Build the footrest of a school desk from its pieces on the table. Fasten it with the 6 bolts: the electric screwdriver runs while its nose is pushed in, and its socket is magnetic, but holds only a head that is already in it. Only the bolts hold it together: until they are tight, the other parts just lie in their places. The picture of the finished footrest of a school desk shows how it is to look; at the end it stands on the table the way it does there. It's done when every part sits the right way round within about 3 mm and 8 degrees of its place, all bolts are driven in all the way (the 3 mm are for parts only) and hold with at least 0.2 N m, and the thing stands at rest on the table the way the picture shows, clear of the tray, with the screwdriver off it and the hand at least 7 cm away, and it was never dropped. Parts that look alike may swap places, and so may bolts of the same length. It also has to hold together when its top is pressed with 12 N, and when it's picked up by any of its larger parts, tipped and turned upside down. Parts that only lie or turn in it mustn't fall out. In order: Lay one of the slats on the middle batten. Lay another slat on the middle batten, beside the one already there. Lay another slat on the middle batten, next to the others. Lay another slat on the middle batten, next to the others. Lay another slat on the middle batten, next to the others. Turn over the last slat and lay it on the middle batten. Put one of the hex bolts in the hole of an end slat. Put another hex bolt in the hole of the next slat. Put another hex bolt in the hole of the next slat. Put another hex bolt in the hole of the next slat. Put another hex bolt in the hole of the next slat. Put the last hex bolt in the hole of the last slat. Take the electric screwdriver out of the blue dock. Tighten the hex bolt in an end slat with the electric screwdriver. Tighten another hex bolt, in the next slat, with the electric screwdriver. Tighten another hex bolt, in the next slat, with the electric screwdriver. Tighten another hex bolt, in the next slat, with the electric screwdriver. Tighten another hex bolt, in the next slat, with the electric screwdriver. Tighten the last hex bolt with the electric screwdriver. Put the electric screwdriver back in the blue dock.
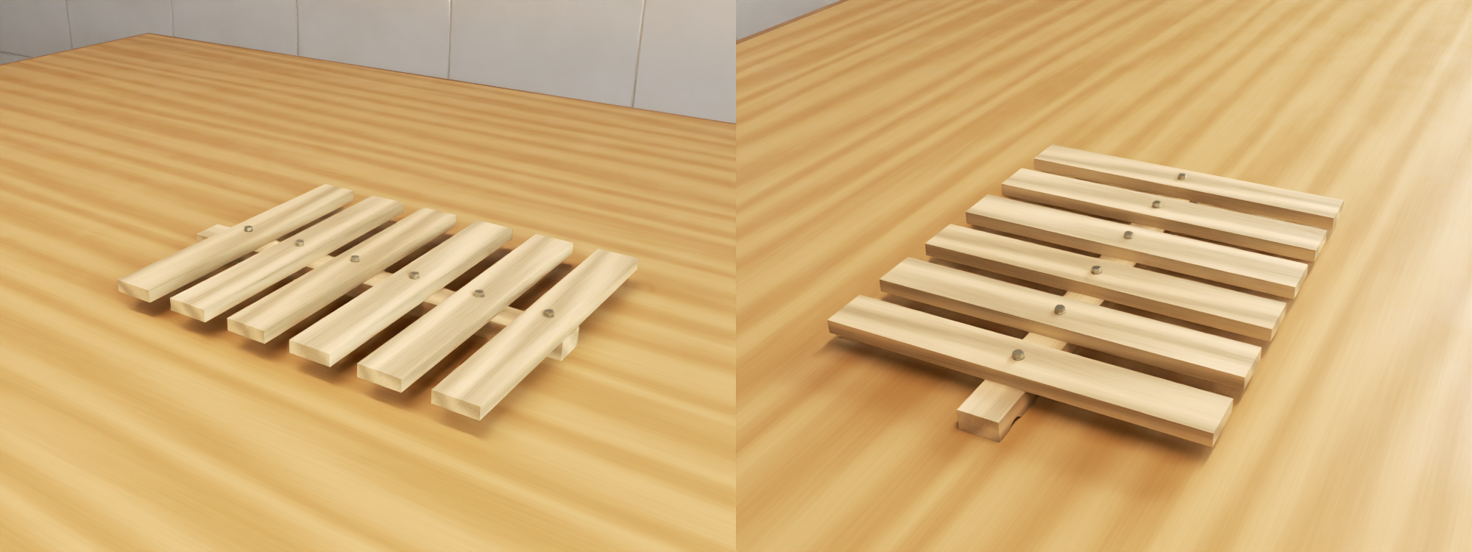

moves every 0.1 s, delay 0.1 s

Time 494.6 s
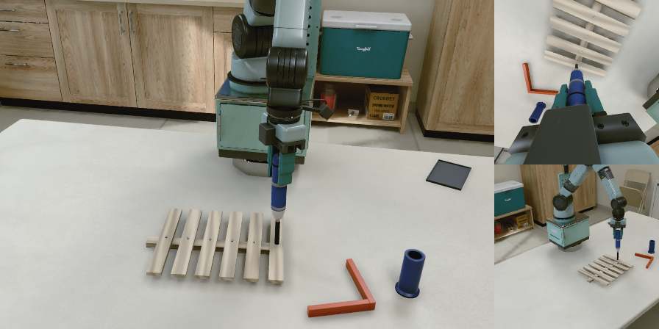C528 R516622465498600498457501590032e523502519

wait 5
R500506501
R501503500
R506501500500500504500
R512499499500500508500
R521501499501500513500
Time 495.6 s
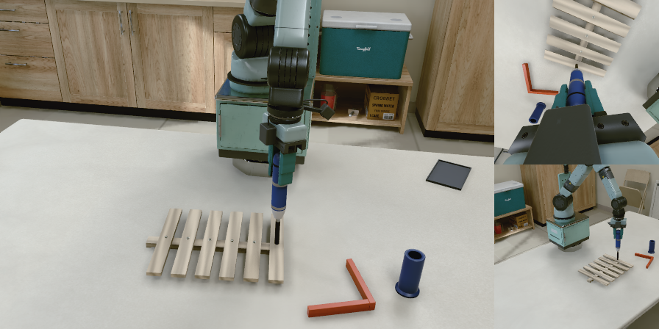C528 R518622464494600499457499590032e527503520

R527504498501500516500
R530506499501500518500
R530508499501500518500
R527509499501500516500
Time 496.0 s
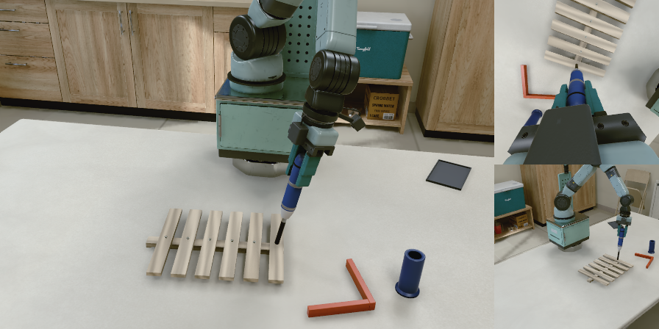C528 R528623464470595501459486590032e549511522

R523507499501500514500
R515501499501500508500
R509491498500500501500
R511477494500498496500
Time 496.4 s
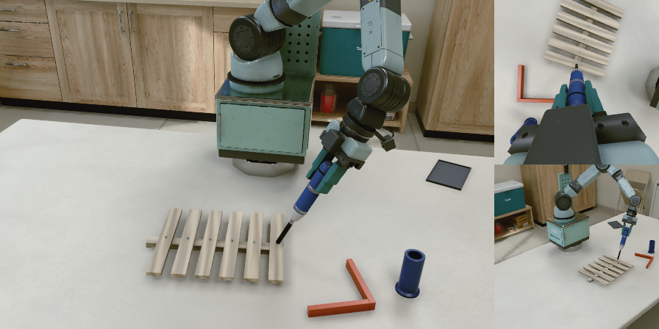C528 R536625463454589502462478590032e559519523

R520467490500495493500
R523468488500495493500
R521473488500495493500
R524474485500494491500
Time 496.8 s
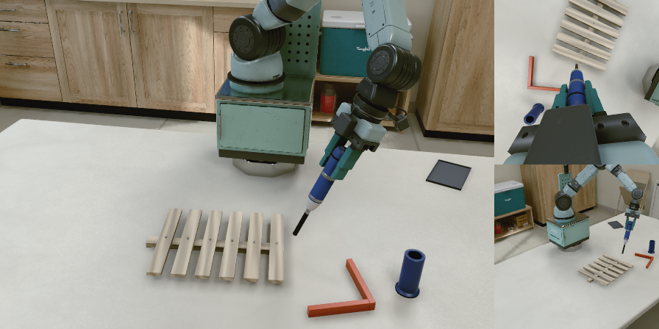C528 R543614460461592500456482588032e554512525

R529468479500493488500
R535465475501493486500
R538467474501493485500
R541475472501493485500
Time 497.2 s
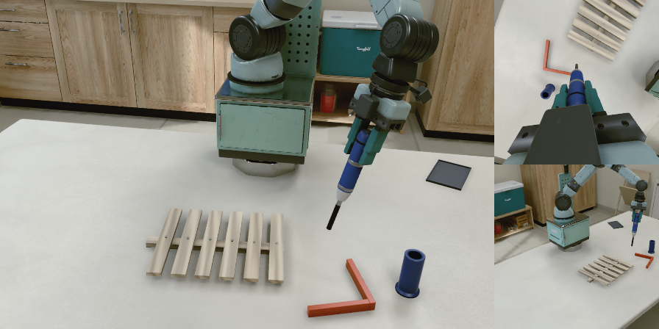C528 R554602452476597498446489583032e549509524

R542484471501493486500
R544494472501495490500
R546499473500497494500
R536510481500498497500
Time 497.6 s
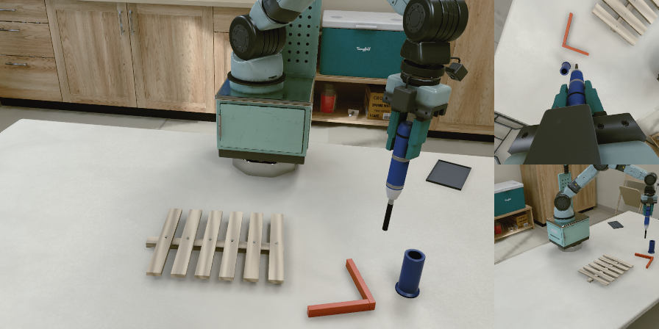C528 R573595439496600498437499578032e548519513

R523520488
R510530495
R503535500
R500538502
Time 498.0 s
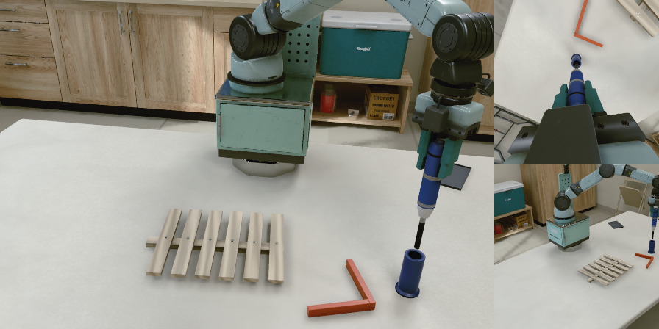C528 R582602435498600498436500577032e551526509

R499537502
R500532501
R499525500
R500518499
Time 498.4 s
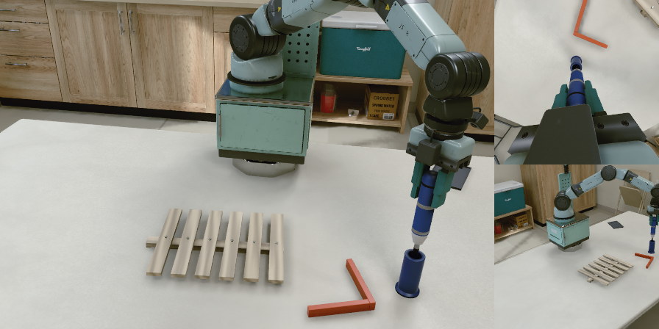C528 R582617435498600498436500577032e553531507

R500514499
R500510499
R500508499
R500504500
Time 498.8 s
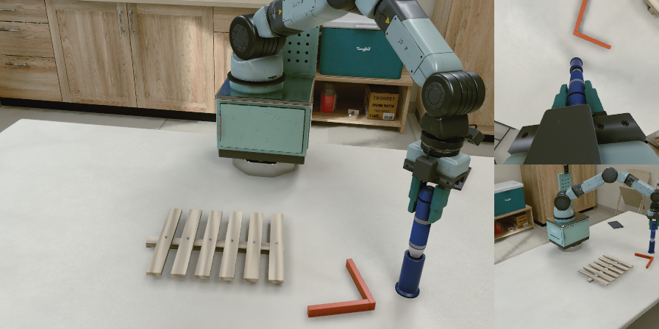C528 R582624435498600498436500577032e554534506

hold
hold
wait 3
R500500500501500500522
hold
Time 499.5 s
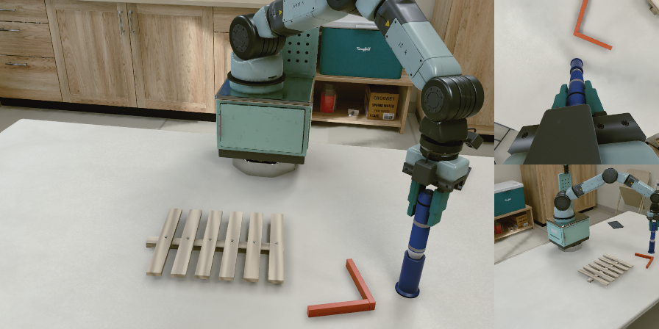C528 R582625435498600498436501577032e554535506

hold
hold
hold
R500496500
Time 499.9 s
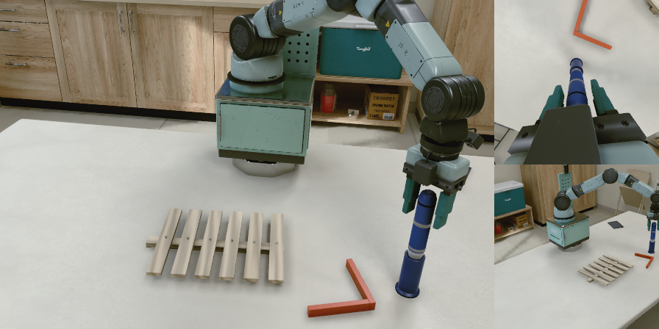C528 R582625435498600498436500577054e554535505

R500490500
R501478500
R501468500
R501462500
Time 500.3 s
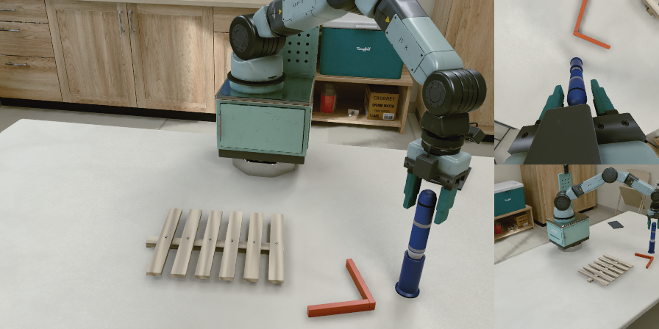C528 R582619435498600498436500577054e553531507

R501461500
R500467501
R499477501
R499488500
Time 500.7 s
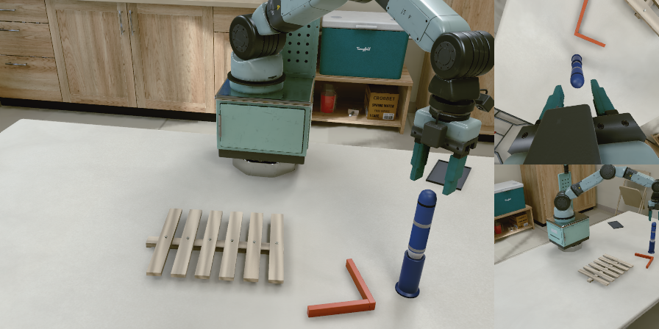C528 R582606435498600498436500577054e552527509

hold
hold
hold
R500500500
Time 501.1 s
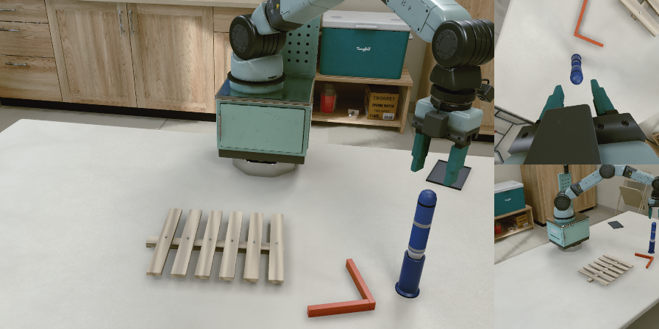C528 R582603435498600498436500577054e551526509

hold
hold
hold
hold
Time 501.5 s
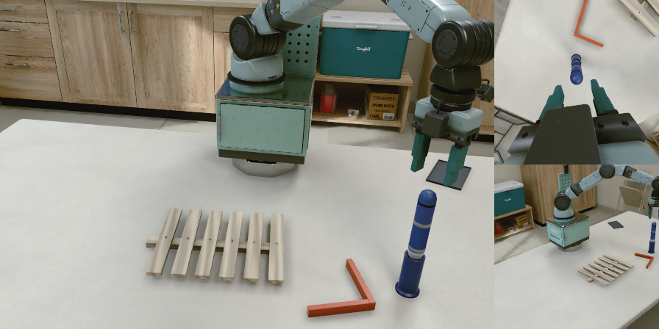C528 R582603435498600498436500577054e551526509

hold
hold
hold
hold
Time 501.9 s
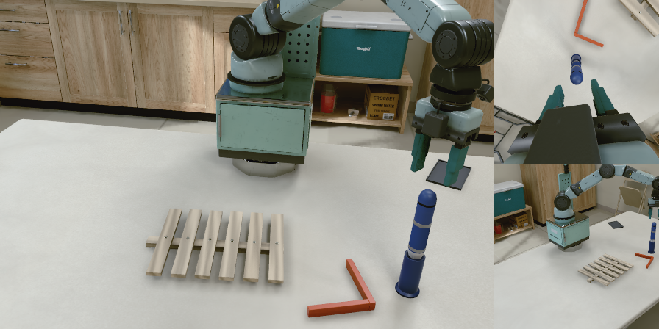C528 R582603435498600498436500577054e551526509

done
